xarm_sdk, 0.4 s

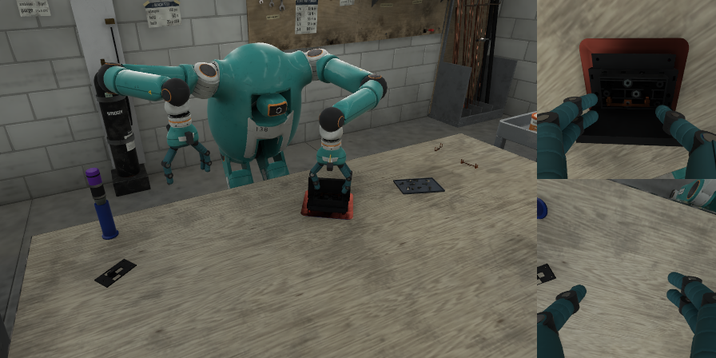R 440 -403 184, 0 0 -100, -31 95 0, 99, tips 0 -59 145, 12 58 147, -12 58 147. L 531 31 72, -5 8 -100, -62 -78 -3, 70, tips 0 45 146, 12 -43 147, -12 -43 147. Base. Camera 1410 -564 664, -81 35 -47, 41 91 -3
right.set_servo_cartesian([440.3, -402.7, 183.9, -179.9, 0.2, -161.7])
right.set_gripper_position(670)
right.move_thumb(0.0, -58.7, 145.4)
right.move_index(11.5, 57.7, 146.5)
right.move_middle(-11.5, 58.1, 146.6)
left.set_servo_cartesian([530.8, 31.0, 71.7, -178.1, 5.0, -38.3])
left.set_gripper_position(475)
left.move_thumb(0.0, 44.6, 145.7)
left.move_index(11.5, -43.0, 147.2)
left.move_middle(-11.5, -42.9, 147.0)
base.move(0.0, 0.0, 0.0)

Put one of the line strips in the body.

right.set_servo_cartesian([440.4, -402.6, 183.9, -179.9, 0.2, -161.7])
right.set_gripper_position(672)
right.move_thumb(0.0, -58.9, 145.3)
right.move_index(11.5, 57.9, 146.2)
right.move_middle(-11.5, 58.0, 146.3)
left.set_servo_cartesian([527.4, 34.7, 110.3, -178.1, 5.0, -38.3])
left.set_gripper_position(571)
left.move_thumb(0.0, 51.8, 145.5)
left.move_index(11.5, -50.0, 147.0)
left.move_middle(-11.5, -50.5, 146.7)
